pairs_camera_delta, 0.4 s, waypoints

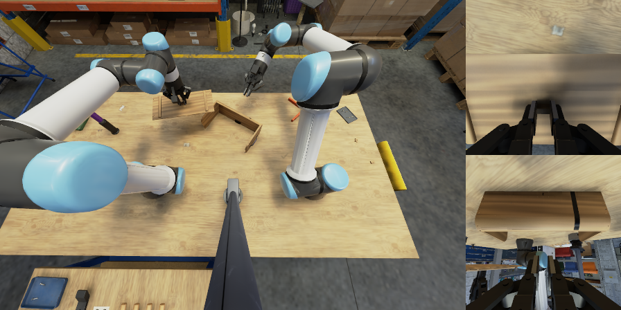R 79 -344 839, -45 85 26, 84 50 -21, 12. L -258 -273 777, 0 36 93, -99 16 -6, 17. Camera 839, 0 -38 -93

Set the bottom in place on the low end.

R: position x=+1 y=-1 z=-1 rotation rx=+0.8 ry=+0.2 rz=-0.1 grip=+1 | L: position x=+65 y=+16 z=-21 rotation rx=+0.6 ry=+10.2 rz=+23.4 grip=-17
